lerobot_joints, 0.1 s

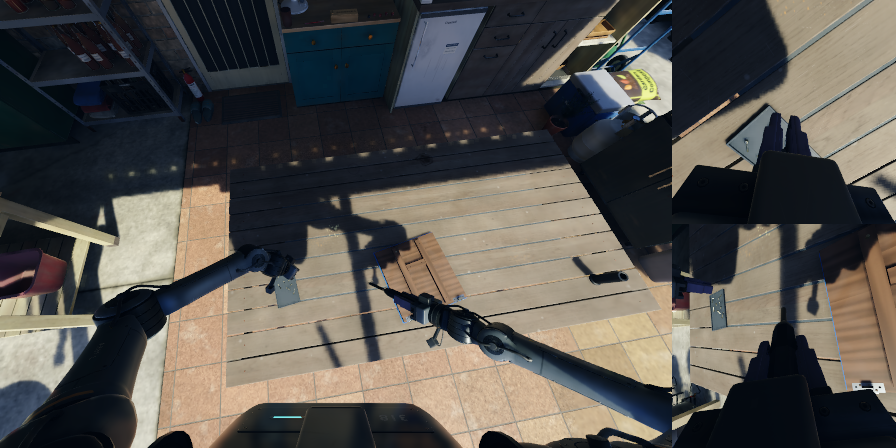R joints -4 71 -64 115 1 -8 77, 259 -226 188, 38 55 -74, 30 -83 -47, 29. L joints 33 37 -79 81 -41 -32 75, 378 179 69, 10 -13 -99, -59 -81 5, 9. Torso joints 734. Base. Head 0 69. Camera 216 0 1001, 36 0 -93, 0 -100 0
{"right_j1.pos": -3.8, "right_j2.pos": 71.3, "right_j3.pos": -64.0, "right_j4.pos": 115.2, "right_j5.pos": 0.7, "right_j6.pos": -8.1, "right_j7.pos": 77.0, "right_grip.pos": 31, "left_j1.pos": 32.8, "left_j2.pos": 36.6, "left_j3.pos": -79.3, "left_j4.pos": 80.5, "left_j5.pos": -41.3, "left_j6.pos": -32.1, "left_j7.pos": 74.7, "left_grip.pos": 10, "t1.pos": 734.2, "forward.pos": 0.0, "left.pos": 0.0, "turn_left.pos": 0.0, "pan.pos": 0.1, "tilt.pos": 68.8}

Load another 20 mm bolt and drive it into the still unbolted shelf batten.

{"right_j1.pos": 2.1, "right_j2.pos": 78.1, "right_j3.pos": -62.0, "right_j4.pos": 114.9, "right_j5.pos": -14.1, "right_j6.pos": -4.5, "right_j7.pos": 76.6, "right_grip.pos": 0, "left_j1.pos": 32.1, "left_j2.pos": 38.9, "left_j3.pos": -83.2, "left_j4.pos": 80.3, "left_j5.pos": -33.5, "left_j6.pos": -30.1, "left_j7.pos": 63.5, "left_grip.pos": 10, "t1.pos": 734.2, "forward.pos": 0.0, "left.pos": 0.0, "turn_left.pos": 0.0, "pan.pos": 0.1, "tilt.pos": 68.7}
